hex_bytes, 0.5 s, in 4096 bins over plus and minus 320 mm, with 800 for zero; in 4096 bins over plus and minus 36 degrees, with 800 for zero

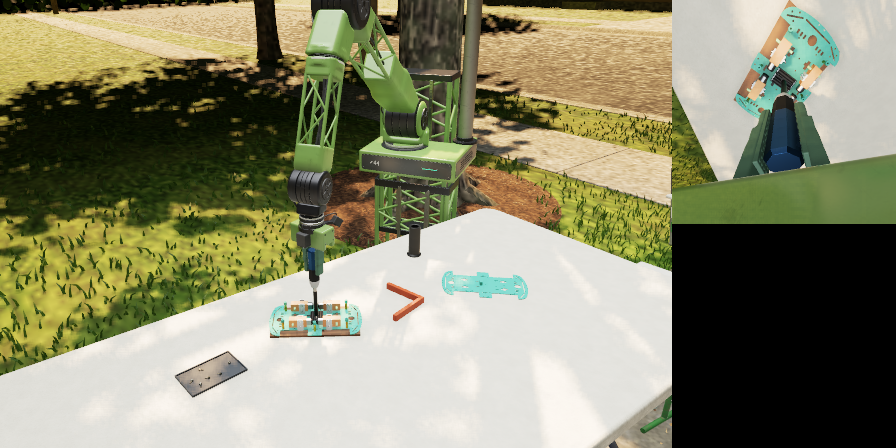R -76 719 1291, 0 100 0, 78 0 -63, 28. Base. Camera 1641, -1 41 91, 100 2 0

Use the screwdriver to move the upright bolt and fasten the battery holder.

7FF7FB81C800800800DB2800800800
